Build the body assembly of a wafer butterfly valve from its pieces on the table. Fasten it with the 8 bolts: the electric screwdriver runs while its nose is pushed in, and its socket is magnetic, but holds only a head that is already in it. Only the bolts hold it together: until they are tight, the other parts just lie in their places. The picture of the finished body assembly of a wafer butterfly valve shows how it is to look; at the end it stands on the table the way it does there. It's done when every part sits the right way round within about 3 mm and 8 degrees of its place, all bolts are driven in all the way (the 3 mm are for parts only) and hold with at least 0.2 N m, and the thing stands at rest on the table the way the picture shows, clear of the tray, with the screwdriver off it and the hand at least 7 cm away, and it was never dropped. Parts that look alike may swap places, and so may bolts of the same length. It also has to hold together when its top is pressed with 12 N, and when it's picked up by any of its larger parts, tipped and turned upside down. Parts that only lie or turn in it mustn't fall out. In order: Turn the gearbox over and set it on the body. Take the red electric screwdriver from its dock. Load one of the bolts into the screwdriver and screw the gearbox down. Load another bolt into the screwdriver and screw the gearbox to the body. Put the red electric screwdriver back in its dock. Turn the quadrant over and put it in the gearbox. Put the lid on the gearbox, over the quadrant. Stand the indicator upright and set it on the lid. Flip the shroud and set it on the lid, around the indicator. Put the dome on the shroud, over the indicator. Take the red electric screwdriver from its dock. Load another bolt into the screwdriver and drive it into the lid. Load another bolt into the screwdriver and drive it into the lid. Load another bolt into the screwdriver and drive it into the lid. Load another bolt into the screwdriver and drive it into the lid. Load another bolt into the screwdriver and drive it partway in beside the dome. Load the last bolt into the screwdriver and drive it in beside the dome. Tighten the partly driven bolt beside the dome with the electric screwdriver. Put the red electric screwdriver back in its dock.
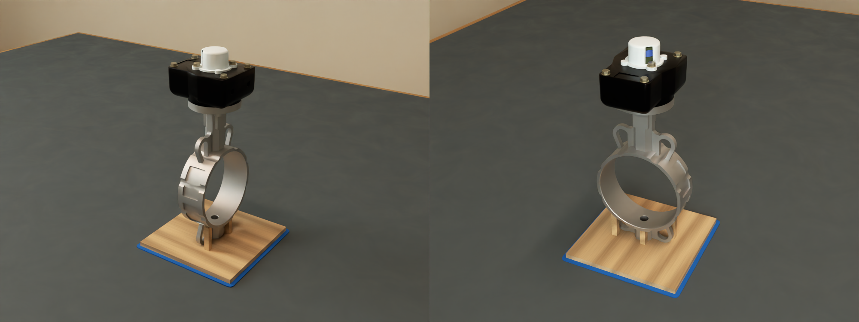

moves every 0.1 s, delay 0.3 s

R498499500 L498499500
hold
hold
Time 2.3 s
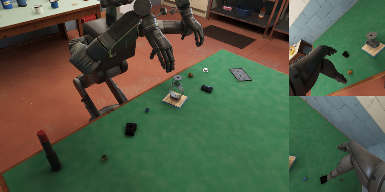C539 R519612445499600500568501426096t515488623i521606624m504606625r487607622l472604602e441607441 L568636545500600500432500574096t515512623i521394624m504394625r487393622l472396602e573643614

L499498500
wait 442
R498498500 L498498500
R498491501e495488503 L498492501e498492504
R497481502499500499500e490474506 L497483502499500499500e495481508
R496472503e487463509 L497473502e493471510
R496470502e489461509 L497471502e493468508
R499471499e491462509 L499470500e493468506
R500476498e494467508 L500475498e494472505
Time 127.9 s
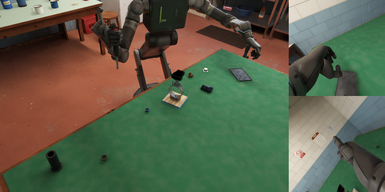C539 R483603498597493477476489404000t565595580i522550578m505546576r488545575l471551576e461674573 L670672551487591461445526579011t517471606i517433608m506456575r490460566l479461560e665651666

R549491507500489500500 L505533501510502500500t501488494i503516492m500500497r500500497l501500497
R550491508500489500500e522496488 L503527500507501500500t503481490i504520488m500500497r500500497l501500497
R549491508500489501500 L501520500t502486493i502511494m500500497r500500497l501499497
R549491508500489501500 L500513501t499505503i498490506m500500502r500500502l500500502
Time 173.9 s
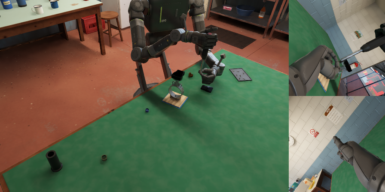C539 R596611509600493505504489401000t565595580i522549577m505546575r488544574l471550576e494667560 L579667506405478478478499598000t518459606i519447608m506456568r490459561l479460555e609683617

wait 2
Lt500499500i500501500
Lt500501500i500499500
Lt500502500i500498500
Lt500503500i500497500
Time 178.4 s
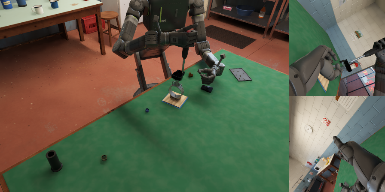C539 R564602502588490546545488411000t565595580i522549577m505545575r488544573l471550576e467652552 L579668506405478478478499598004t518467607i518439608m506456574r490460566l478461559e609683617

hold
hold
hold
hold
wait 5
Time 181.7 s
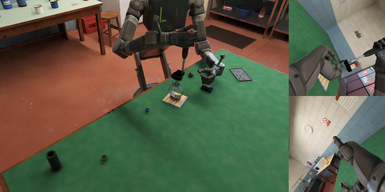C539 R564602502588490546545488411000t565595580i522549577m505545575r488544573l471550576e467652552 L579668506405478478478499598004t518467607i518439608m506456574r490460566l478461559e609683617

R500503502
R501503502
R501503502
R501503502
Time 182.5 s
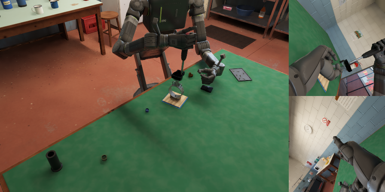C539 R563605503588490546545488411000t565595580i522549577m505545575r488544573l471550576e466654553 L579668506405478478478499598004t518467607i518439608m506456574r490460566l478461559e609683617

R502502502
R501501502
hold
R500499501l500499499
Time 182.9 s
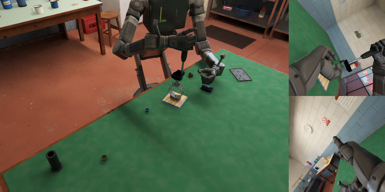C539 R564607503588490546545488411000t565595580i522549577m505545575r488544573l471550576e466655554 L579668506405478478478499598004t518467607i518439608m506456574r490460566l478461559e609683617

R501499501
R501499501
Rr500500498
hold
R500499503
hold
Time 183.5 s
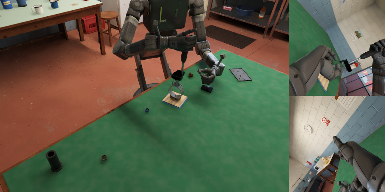C539 R564608503588490546545488411000t565595580i522549577m505545575r488544573l471549575e466656554 L579668506405478478478499598004t518467607i518439608m506456574r490460566l478461559e609683617

R499499501
R500498500
Ri500499497
R501498502
R501499502m500500497
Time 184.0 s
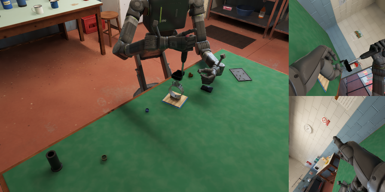C539 R564608503588490546545488411000t565595580i522549577m505545575r488544573l471549575e466656554 L579668506405478478478499598004t518467607i518439608m506456574r490460566l478461559e609683617

hold
R500499501r500500498
R500499500
hold
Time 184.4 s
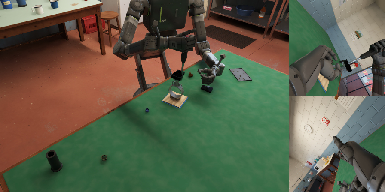C539 R564608503588490546545488411000t565595580i522548577m505545574r488544573l471549575e466656554 L579668506405478478478499598004t518467607i518439608m506456574r490460566l478461559e609683617

R500499501
Rr500500497
R501499502
R501499502
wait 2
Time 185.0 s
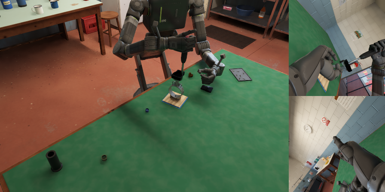C539 R564609502588490546545488411000t565595580i522548577m505545574r488543573l471549575e466656554 L579668506405478478478499598004t518467607i518439608m506456574r490460566l478461559e609683617

R500500502
hold
R500500501
hold
R501500501
hold
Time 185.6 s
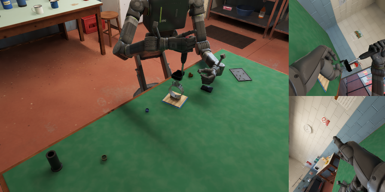C539 R564610503588490546545488411000t565595580i522548576m505545574r488543573l471549575e466657555 L579668506405478478478499598004t518467607i518439608m506456574r490460566l478461559e609683617

R500500502
hold
R500500502
hold
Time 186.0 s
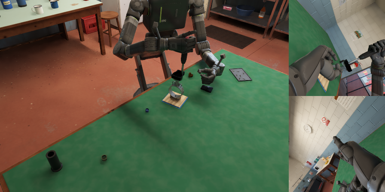C539 R564610503588490546545488411000t565595580i522548576m505545574r488543573l471549575e467657555 L579668506405478478478499598004t518467607i518439608m506456574r490460566l478461559e609683617

R501498501
hold
R500498501
hold
hold
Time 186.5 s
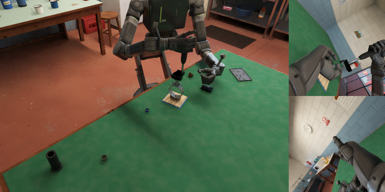C539 R564610503588490546545488411000t565595580i522548576m505545574r488543573l471549575e467657555 L579668506405478478478499597004t518467607i518439608m506456574r490460566l478461559e609683617

hold
hold
hold
hold
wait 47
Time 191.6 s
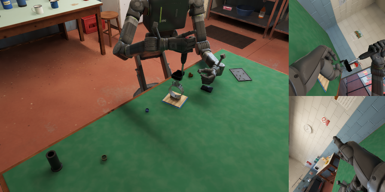C539 R564610503588490546545488411000t565595580i522548576m505545574r488543573l471549575e467657555 L579668506405478478478499598004t518467607i518439608m506456574r490460566l478461559e609683617

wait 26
R500500502 L504496504500500499500
R500501502 L510493508499501497500
R501502502 L520496513499502493500
R501504501 L529502518499503489500
R501504501 L535507522498504486500
L536508524498505485500
R501503501 L536508524498506483500
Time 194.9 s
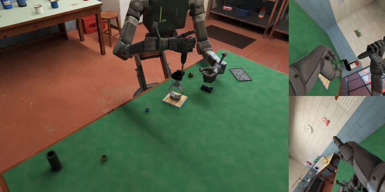C539 R563610503588490546545488411000t565595580i522548576m505545574r488543573l471549575e466657555 L582666508404482480479501598004t518467607i518439608m506456574r490460566l478461559e613683619

L536507524498506482500
R500503500 L536507523497506481500
L535507523497506481500
L534506522498506480500
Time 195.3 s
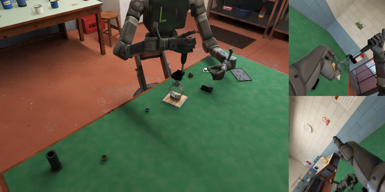C539 R564611503588491546545487411000t565595580i522548576m505545574r488543573l471549575e466657555 L595670517401500485485506599004t518467607i518439608m506456574r490460566l478461559e626681624

L533506522498506480500
Rr500500497 L532506522498506479500
R499503500 L531507522497507479500
L531507522497507479500e524483511
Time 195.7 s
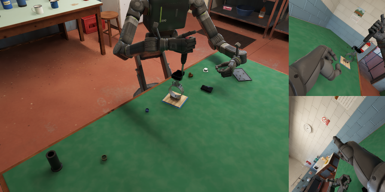C539 R564611503588491546545487411000t565595580i522548576m505545574r488543573l471549575e467657555 L611675527405529493496512599004t518467607i518439608m506456574r490460566l478461559e638676629

L531507522498506480500
Rm500500497 L530507522498506480500
R498503500 L530507521498506480500
L530507521498506480500
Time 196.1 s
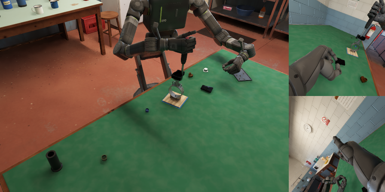C539 R564611503588491546545487411000t565595580i522548576m505545574r489543573l471549575e466657555 L623679535415552499507514599004t518467607i518439608m506456574r490460566l478461559e647670634

R498503500500500499500 L530507522498506479500
R498503501 L530508523498506480500
L531509524498506481500
R498502500 L532510524498506482500
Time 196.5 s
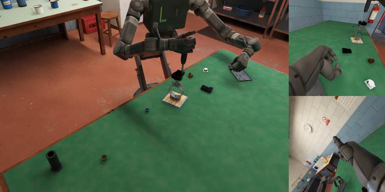C539 R564611503588491546545487412000t565595580i522548576m505544574r489543573l471549575e466658555 L636683544433574503519513597004t518467607i518439608m506456574r490460566l478461559e655664639

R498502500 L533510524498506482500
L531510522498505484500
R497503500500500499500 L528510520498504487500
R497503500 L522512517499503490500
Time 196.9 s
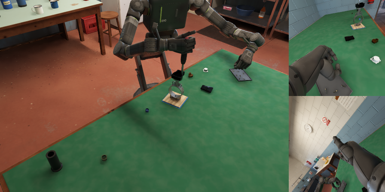C539 R563611503588491546545487412000t565595580i522548576m505544574r489543573l471549575e467658556 L652688555459591506531508595004t518467607i518439608m506456574r490460566l478461559e660659647

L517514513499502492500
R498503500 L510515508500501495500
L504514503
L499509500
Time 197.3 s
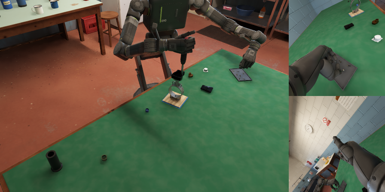C539 R563611503588490546545486412000t565595580i522548576m505544574r489543573l471549575e467659556 L664693563477597506538504592004t518467607i518439608m506456574r490460566l478461559e662656654

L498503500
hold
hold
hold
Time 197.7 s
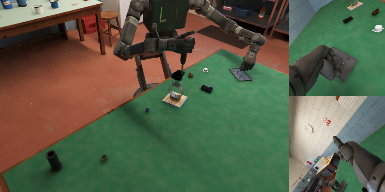C539 R563611504588490546545486412000t565595580i522548576m505544574r489543573l471549575e467659556 L667699565481598506539502592004t518467607i518439608m506456574r490460566l478461559e662657655

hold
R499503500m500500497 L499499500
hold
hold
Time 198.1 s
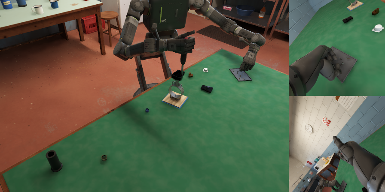C539 R563611504588490546545486412000t565595580i522548576m505544574r489543573l471549575e467659556 L667699565481598506539502592004t518467607i518439608m506456574r490460566l478461559e662657656

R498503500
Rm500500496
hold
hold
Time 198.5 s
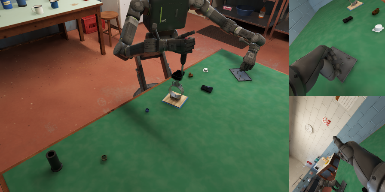C539 R563612504588490546545486412000t565595580i522548576m505544574r489543573l471549575e467659556 L667699565481598506539502592004t518467607i518439608m506456574r490460566l478461559e662657655

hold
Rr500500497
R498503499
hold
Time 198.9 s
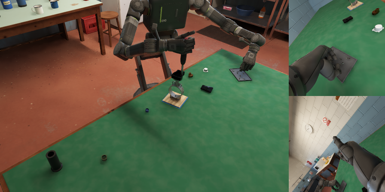C539 R563612504588490546545486412000t565595580i522548576m505544574r489543572l471549575e467659556 L667699565481598506539502592004t518467607i518439608m506456574r490460566l478461559e662657655

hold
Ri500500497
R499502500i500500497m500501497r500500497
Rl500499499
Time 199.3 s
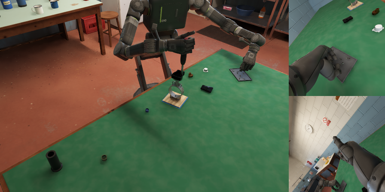C539 R563612504588490546545486412000t565595580i522548576m505544573r489542572l471549575e467659556 L667699565481598506539502592004t518467607i518439608m506456574r490460566l478461559e662657655

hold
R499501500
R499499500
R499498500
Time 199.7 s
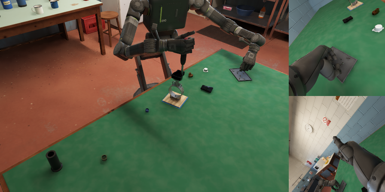C539 R563612503588491546545486412000t565595580i522547575m505542572r489541571l471549575e467659556 L667699565481598506539502592004t518467607i518439608m506456574r490460566l478461559e662657655

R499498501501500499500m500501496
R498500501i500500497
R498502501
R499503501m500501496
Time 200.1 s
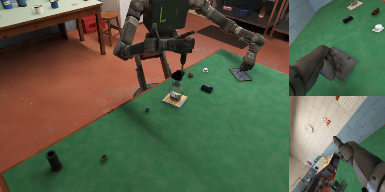C539 R563611503588491546545486412000t565595580i522546575m505542572r489541571l471548575e467658556 L667699565481598506539502592004t518467607i518439608m506456574r490460566l478461559e662657655

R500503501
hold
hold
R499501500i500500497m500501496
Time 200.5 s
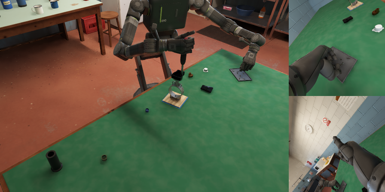C539 R563612503588490546545486412000t565595580i522546575m505542572r489540571l471548575e467659556 L667699565481598506539502592004t518467607i518439608m506456574r490460566l478461559e662657656

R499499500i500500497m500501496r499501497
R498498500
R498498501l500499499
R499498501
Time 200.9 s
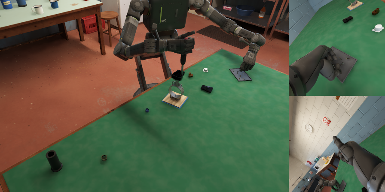C539 R563612504588491547545485412000t565595580i522545574m505541571r489540570l471548575e467659556 L667699565481598506539502592004t518467607i518439608m506456574r490460566l478461559e662657655

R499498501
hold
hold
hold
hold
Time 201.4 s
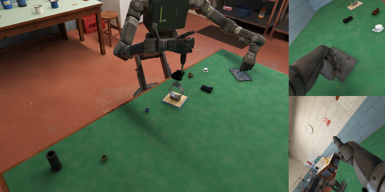C539 R563611503588490546545486412000t565595580i522545574m505541571r488540570l471548574e467659556 L667699565481598506539502592004t518467607i518439608m506456574r490460566l478461559e662657656

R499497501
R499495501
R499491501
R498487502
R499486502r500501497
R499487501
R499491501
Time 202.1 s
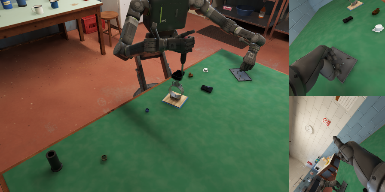C539 R563610503588489546545486412000t565595580i522545574m505541571r488540570l471548574e467658556 L667699565481598506539502592004t518467607i518439608m506456574r490460566l478461559e662657656

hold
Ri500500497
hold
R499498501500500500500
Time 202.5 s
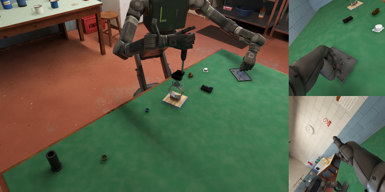C539 R563606503588489546545486412000t565595580i522545574m505541571r488540570l471548574e466656554 L667699565481598506539502592004t518467607i518439608m506456574r490460566l478461559e662657656

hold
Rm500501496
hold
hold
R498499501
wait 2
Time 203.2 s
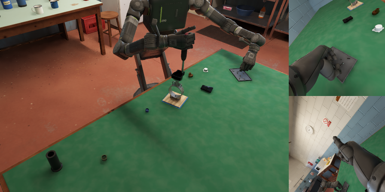C539 R563606503588489546545487412000t565595580i522545574m505541570r488539570l471548574e466656554 L667699565481598506539502592004t518467607i518439608m506456574r490460566l478461559e662657656

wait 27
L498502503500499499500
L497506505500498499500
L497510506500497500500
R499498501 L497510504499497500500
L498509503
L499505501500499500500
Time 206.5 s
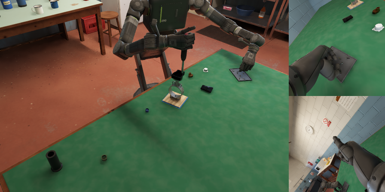C539 R563606503588489546545487412000t565595580i522545574m505541570r488539570l471548574e466656554 L667701566482598506538502592004t518467607i518439608m506456574r490460566l478461559e662658657

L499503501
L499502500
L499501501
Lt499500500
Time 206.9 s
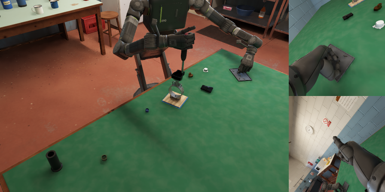C539 R563606503588489546545487412000t565595580i522545574m505541570r488539570l471548574e466656554 L666705567482598505535502594004t518467607i518439608m506456574r490460566l478461559e661659659

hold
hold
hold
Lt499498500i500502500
